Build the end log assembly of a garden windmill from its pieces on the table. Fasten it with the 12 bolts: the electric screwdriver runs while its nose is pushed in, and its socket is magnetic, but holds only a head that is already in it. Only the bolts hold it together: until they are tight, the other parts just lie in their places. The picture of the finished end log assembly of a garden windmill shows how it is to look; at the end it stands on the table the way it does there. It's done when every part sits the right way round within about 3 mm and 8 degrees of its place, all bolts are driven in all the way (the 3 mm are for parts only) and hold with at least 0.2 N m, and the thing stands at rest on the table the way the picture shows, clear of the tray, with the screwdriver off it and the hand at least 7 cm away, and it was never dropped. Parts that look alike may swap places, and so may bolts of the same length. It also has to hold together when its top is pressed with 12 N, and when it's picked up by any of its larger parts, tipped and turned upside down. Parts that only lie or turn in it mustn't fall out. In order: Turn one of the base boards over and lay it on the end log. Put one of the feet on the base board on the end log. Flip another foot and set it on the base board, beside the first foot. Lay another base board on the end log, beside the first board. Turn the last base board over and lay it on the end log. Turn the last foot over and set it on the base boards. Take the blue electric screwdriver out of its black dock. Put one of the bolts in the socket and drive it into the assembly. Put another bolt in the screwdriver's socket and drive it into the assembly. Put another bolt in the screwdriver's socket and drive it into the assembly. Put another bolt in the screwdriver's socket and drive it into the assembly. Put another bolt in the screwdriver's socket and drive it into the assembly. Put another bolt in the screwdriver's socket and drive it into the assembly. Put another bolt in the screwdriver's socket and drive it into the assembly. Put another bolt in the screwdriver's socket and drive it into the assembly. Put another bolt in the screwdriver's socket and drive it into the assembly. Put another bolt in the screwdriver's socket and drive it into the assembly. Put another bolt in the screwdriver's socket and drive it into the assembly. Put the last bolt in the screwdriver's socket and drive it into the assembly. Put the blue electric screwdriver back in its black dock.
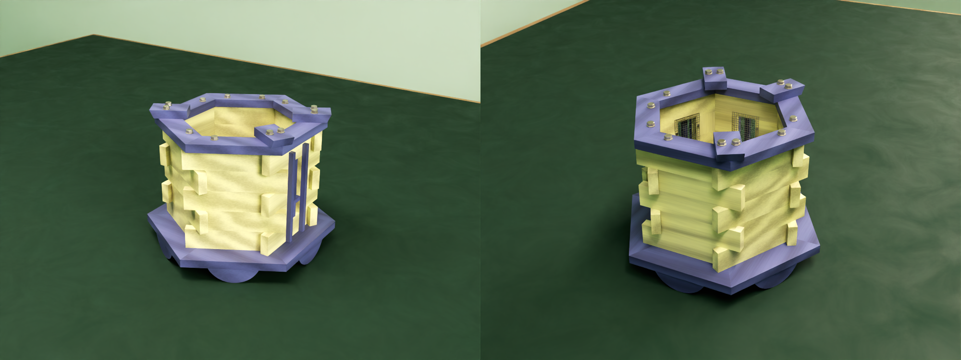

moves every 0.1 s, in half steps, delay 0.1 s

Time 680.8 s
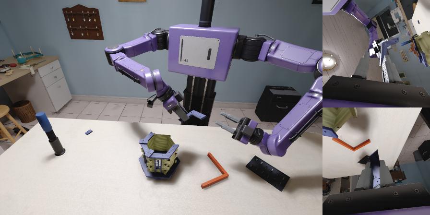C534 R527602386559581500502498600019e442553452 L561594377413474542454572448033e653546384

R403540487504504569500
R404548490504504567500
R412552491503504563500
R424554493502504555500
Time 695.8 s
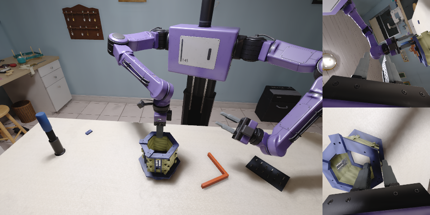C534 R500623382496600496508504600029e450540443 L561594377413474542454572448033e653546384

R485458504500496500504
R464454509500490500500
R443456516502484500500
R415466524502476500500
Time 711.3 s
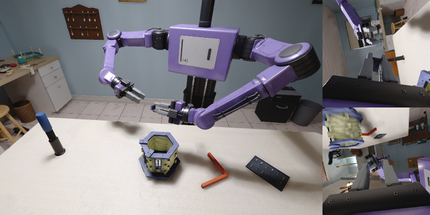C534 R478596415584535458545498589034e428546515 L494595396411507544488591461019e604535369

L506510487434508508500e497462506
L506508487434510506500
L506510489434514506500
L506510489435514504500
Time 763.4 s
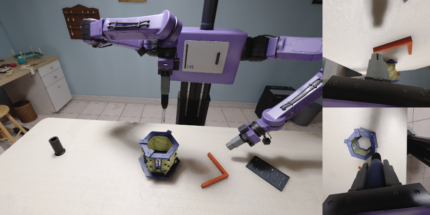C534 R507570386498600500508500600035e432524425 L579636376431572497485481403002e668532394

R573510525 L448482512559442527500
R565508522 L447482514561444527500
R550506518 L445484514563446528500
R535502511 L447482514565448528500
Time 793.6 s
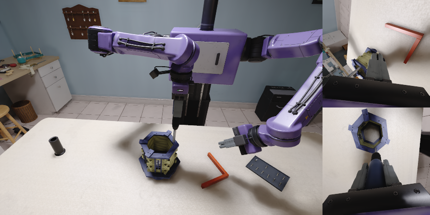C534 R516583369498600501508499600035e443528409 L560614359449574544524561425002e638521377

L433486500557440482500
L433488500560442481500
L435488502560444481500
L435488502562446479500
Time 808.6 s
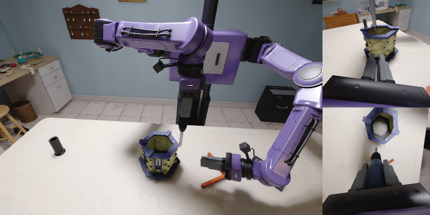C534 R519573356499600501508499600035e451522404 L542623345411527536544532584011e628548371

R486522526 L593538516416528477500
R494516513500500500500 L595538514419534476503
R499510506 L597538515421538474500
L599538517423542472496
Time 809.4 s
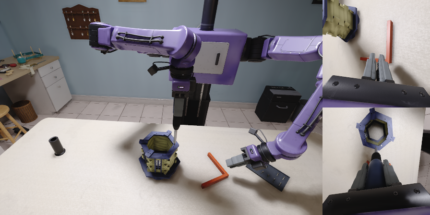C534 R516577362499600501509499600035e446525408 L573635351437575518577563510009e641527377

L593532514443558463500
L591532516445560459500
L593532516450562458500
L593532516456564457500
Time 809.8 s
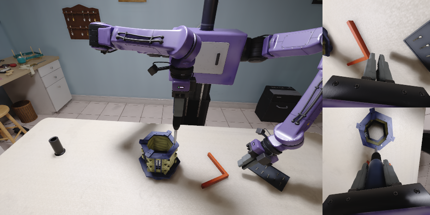C534 R516577362499600501508499600035e446525408 L588640354458590507584542465009e640518379

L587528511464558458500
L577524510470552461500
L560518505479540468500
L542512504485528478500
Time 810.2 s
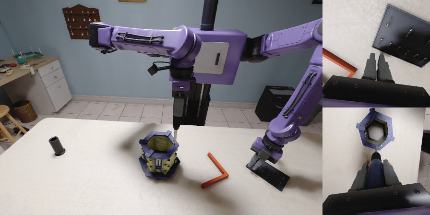C534 R516577362499600501508499600035e446525408 L602645357480598495572511432009e630513378

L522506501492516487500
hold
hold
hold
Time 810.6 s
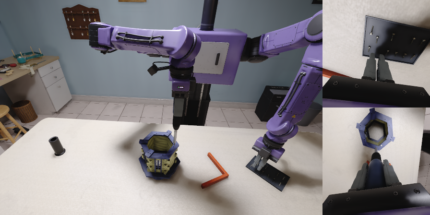C534 R516577362499600501508499600035e446525408 L607647357489599491563500422009e623511377

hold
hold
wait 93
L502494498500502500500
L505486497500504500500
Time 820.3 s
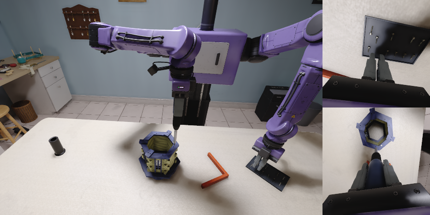C534 R516577362499600501508499600035e446525408 L607647357489599491563499422009e622511377

L510482489500510500500
L514484486500514500500
L517494480500518500500
L517506480500520500500
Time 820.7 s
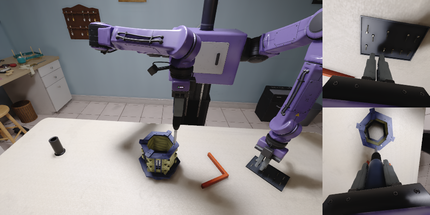C534 R516577362499600501508499600035e446525408 L609644355489599491559499419009e625510378

L515516484500516500500
L509518491500512500500
L505514497
hold
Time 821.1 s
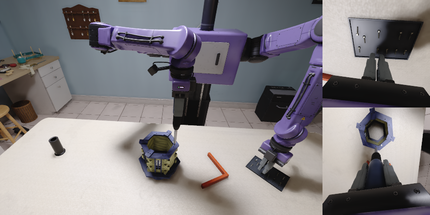C534 R516577362499600501508499600035e446525408 L611647353488599492551500414009e629512378

hold
hold
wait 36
R500498500 L500504500500498500500
R498502500 L502510498500494500500
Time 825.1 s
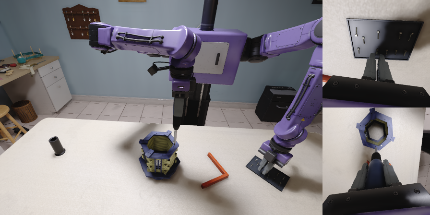C534 R516577362499600501508499600035e446525408 L611647353488599492551500414009e629513377

R498506500 L502516498500490500500
R496508499 L500520500500490500500
R498508500 L500520500500492500500
R498506500 L498516500
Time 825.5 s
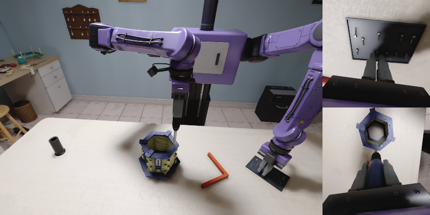C534 R515579362499600501508499600035e445525408 L611650353488599492555500416009e628515376

R500506500 L500512500
R502504500
R502504502
L500502500
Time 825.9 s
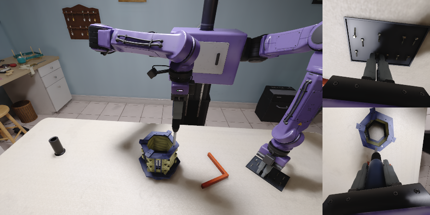C534 R515580362499600501508499600035e445526408 L611652352488599492556500417009e628517376

hold
R500498500
hold
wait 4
L500502500500500500497
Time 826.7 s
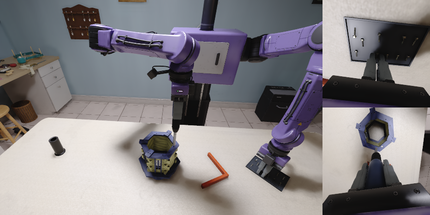C534 R515580362499600501508499600035e445526408 L611652352488599492556499417009e628517375

R500500500
R500502500
R500506500 L500502500500500500497
R500508500
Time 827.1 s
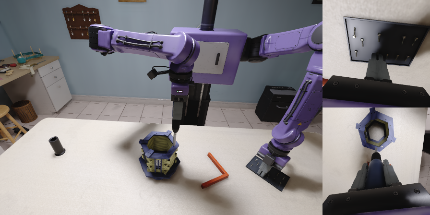C534 R515581362499600501508499600035e445526408 L611652352488599491556499417002e628517375

R502510500
R502510500 L500502502500500500505
R502510500
R500512500
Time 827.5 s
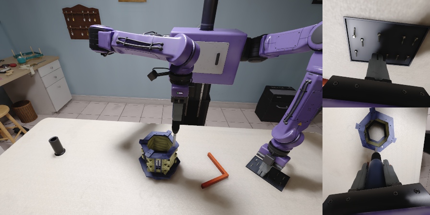C534 R515582362499600501509500600035e445527407 L611652352488599491556499417002e628517375

L500498502
L500494502
R500508498 L500484500
L500476498
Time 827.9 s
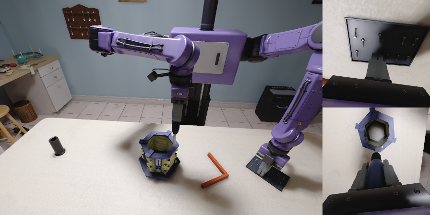C534 R515583362499600501509500600035e445527407 L611651353488599491556499417002e628517376

L499474496
L499480496
R500506500
hold
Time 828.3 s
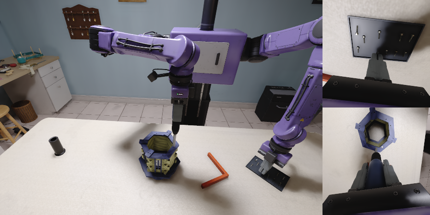C534 R515583362499600501509499600035e445527407 L611647352488599491556499417002e628514377

hold
hold
hold
L500500500
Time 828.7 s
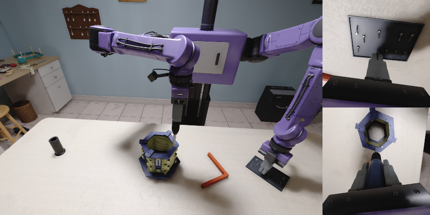C534 R515583362499600501509499600035e445527407 L611647352488599491556499417002e628513377

hold
hold
hold
L498498500500498500500
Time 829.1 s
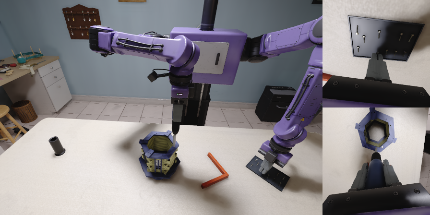C534 R515583362499600501509499600035e445527407 L611647352488599491556499417002e628513377

L490490500500490502500
L477476503499476506500
R500506500 L459458506498456510500
L442444509498438516500
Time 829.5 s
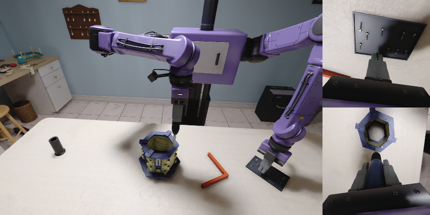C534 R515583362499600501509499600035e445527407 L609645352487599490562500421002e627512378

L429438512497426520500
R500506500 L423438513499420522500
L419442514498420524500
L417444514500420526500
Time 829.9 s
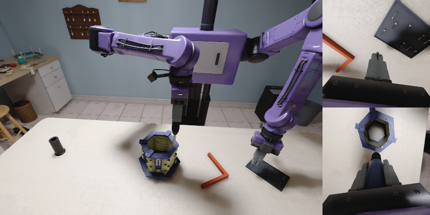C534 R515583362499600501509500600035e445528407 L598635354483597482588507453002e623503382

L415450515499420530500
L413452513501420533500e500476516
R498504498 L413452515503422535500
L413450513505424535500
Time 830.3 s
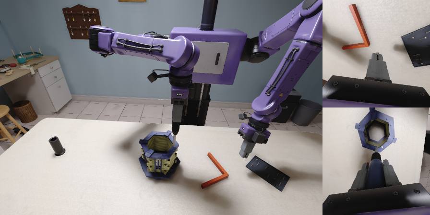C534 R515583362499600501509499600035e445528407 L584626357478594473597523498002e619497386

L415452515506424537500
R500506500 L417456516506424537500
L417462516508426540500
R500508500 L417466516508428542500
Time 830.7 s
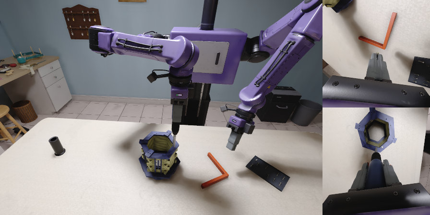C534 R515583362499600501509499600035e445527407 L570618359473589464582541539002e621495387

L419472516509428546500
L421476516509430546500
L421478514511430548500
L421478514511432548500
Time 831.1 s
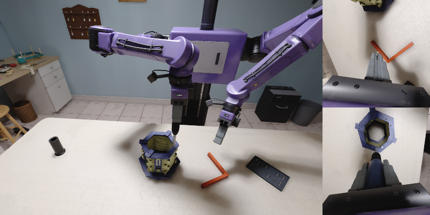C534 R515584362499600501508499600035e445528407 L557614362468584456547554569002e625501383

L419478512512432552500
L419480512512434552500
L417486514514436555500
R500504500 L416490518516438555500
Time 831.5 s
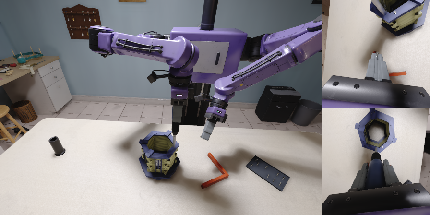C534 R515584362499600501508499600035e445528407 L544610364463577448500556583002e625512377

L416494518516440557500
L416496518515442559500
L415500515517442561500
L417500516517444561500
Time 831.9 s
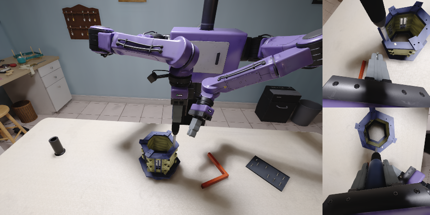C534 R515584362499600501508499600035e445528407 L530610367459569441455541579002e618525372

R500506500 L421504516519448560500
L429508515516454555500
L441516515513464547500
R500506500 L456526511511474536500
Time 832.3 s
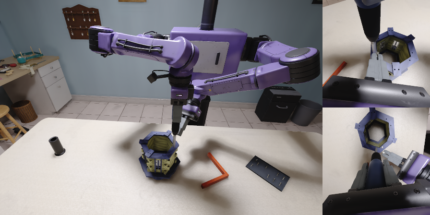C534 R515584362499600501508499600035e445528407 L517611370456561435424513564002e608538370

L474534508507484523500
R500508498 L487538504
R500510498 L498534500
L500526500
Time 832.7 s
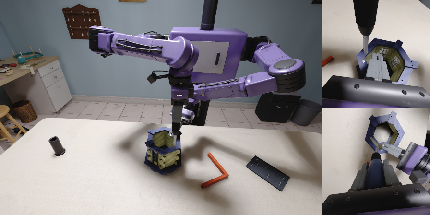C534 R515584362500600500507500600035e445528407 L513616371454558432417500556002e602547371

R500510500 L502516498
L500510500
hold
hold
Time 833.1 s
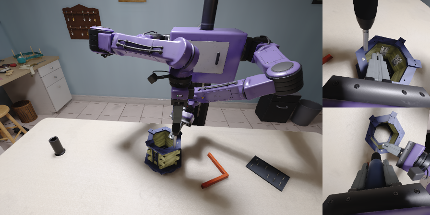C534 R515584362499600500508500600035e445528407 L513619371454558432417500556002e602549371

hold
hold
hold
hold
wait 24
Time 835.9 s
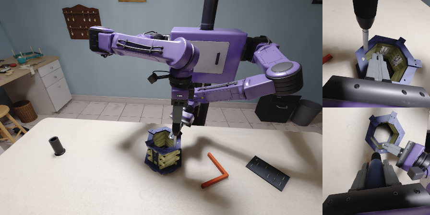C534 R515584362499600500508500600035e445528407 L513619371454558432417500556002e602549371

hold
hold
hold
hold
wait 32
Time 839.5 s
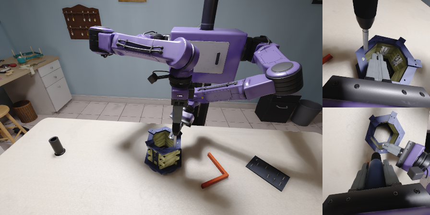C534 R515584362499600500508500600035e445528407 L513619371454558432417500556002e602549371

hold
hold
hold
hold
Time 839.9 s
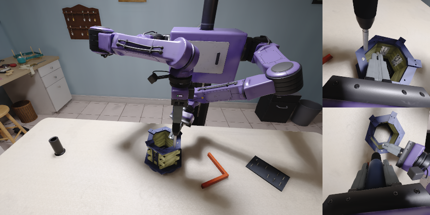C534 R515584362499600500508500600035e445528407 L513619371454558432417500556002e602549371

hold
hold
hold
hold
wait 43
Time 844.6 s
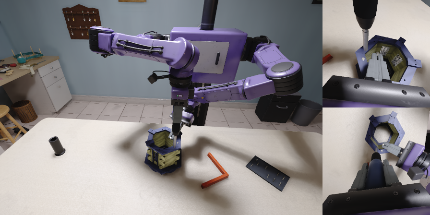C534 R515584362499600500509500600035e445528407 L513619371454558432417500556002e602549371

hold
hold
hold
hold
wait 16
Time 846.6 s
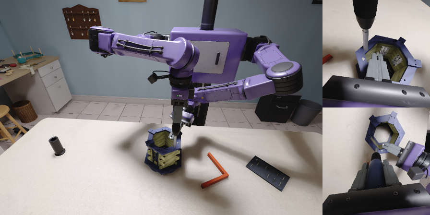C534 R515584362499600500509500600035e445528407 L513619371454558432417500556002e602549371

hold
hold
hold
hold
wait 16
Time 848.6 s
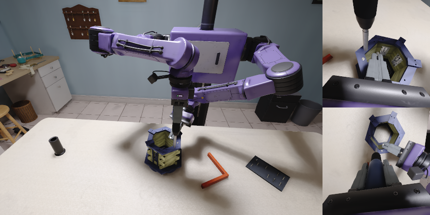C534 R515584362499600500509500600035e445528407 L513619371454558432417500556002e602549371

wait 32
L500498500
L500494500
L500488500
L500482500
L500476500
L502474498497506504500
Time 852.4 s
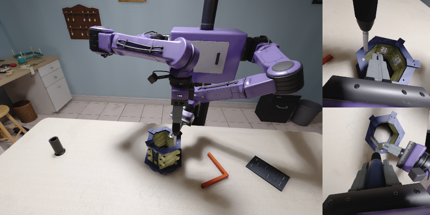C534 R515584362499600500509500600035e445528407 L513617371454558432417500556002e602548371

L505474497495514507500
L509480493488526514500
L515486492483538520500
L519490495480550525500
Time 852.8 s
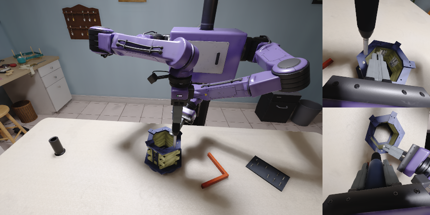C534 R515584362499600500508500600035e445528407 L514613371448554434421499561002e606546370

L522494499478556527500
L522498501478556527500
L522506501480552525500
L518516503485540520500
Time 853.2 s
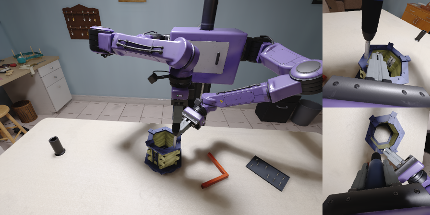C534 R515584362499600500509500600035e445528407 L517612370424537447442498581002e623548370

L516528504490528513500
L510532503493516507500
L506530501
L502522498
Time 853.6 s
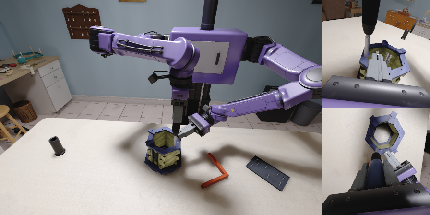C534 R516584362499600500508500600035e445528407 L520615370412526460459500591002e633554373

L500514498
L498508498
hold
R498510500
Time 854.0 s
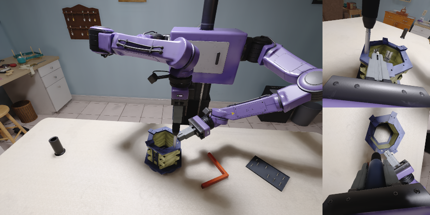C534 R515584362499600500509500600035e445528407 L520618370411525461460501592002e634556373

hold
hold
hold
hold
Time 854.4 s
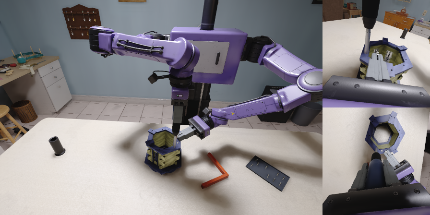C534 R515584362499600500508500600035e445528407 L520618370411525461460501592002e634556373

hold
hold
hold
hold
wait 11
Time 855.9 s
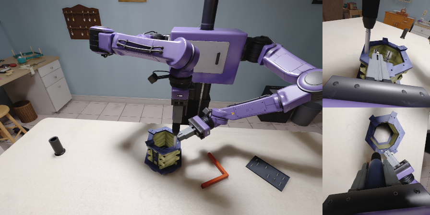C534 R515584362499600500509500600035e445528407 L520618370411525461460501592002e634556373

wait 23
R498508500
R498504500
R498498500
R496484499
R496468497
R501448496 L498502500
